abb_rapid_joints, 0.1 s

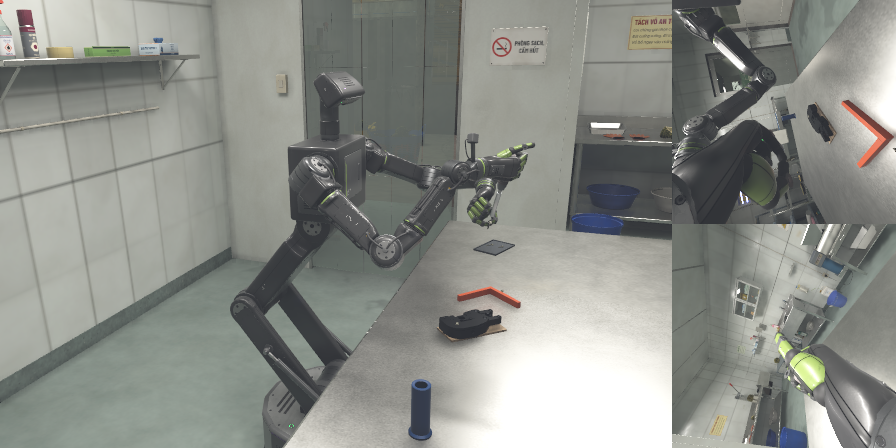R joints 51 12 -27 101 40 -44 112, 596 26 454, 21 95 24, 96 -15 -23, 0, tips 66 95 80, 22 47 77, 5 45 76, -12 44 75, -29 47 75. L joints 58 37 -54 90 114 -56 -120, 539 35 218, 61 -59 -53, 68 74 -5, 0, tips 18 -41 106, 19 -53 107, 7 -45 62, -10 -43 56, -22 -41 51. Torso joints 397. Base. Camera 695 -1679 749, -35 89 -30, 93 36 -2
T_ROB_R: MoveAbsJ [51.0,12.4,-27.3,101.4,40.1,-44.4,112.2], vmax, fine, tool0;
T_ROB_R: g_MoveTo 0.0;
T_ROB_R: Set_thumb [65.7,94.6,79.7];
T_ROB_R: Set_index [21.8,47.2,76.8];
T_ROB_R: Set_middle [4.9,45.4,75.8];
T_ROB_R: Set_ring [-11.5,43.7,74.8];
T_ROB_R: Set_little [-28.9,47.2,74.8];
T_ROB_L: MoveAbsJ [58.5,37.5,-54.4,90.4,113.8,-56.2,-120.5], vmax, fine, tool0;
T_ROB_L: g_MoveTo 0.0;
T_ROB_L: Set_thumb [17.6,-40.6,105.7];
T_ROB_L: Set_index [18.9,-53.5,107.4];
T_ROB_L: Set_middle [6.7,-45.1,62.3];
T_ROB_L: Set_ring [-10.1,-43.2,56.2];
T_ROB_L: Set_little [-21.8,-41.4,51.0];
Set_torso [396.8];
Set_base [0.0,0.0,0.0];

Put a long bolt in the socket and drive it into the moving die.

T_ROB_R: MoveAbsJ [51.2,12.4,-27.3,101.5,40.1,-44.8,112.3], vmax, fine, tool0;
T_ROB_R: Set_thumb [64.0,95.4,79.9];
T_ROB_R: Set_index [22.0,47.3,73.9];
T_ROB_R: Set_middle [5.0,45.9,72.6];
T_ROB_R: Set_ring [-11.7,44.3,72.0];
T_ROB_R: Set_little [-28.9,46.8,73.3];
T_ROB_L: MoveAbsJ [60.1,34.8,-54.5,88.2,113.9,-59.0,-123.6], vmax, fine, tool0;
T_ROB_L: Set_thumb [19.6,-52.3,99.5];
T_ROB_L: Set_index [22.2,-40.7,98.2];
T_ROB_L: Set_middle [6.6,-45.1,62.2];
T_ROB_L: Set_ring [-10.3,-43.4,56.0];
T_ROB_L: Set_little [-21.0,-41.6,51.6];
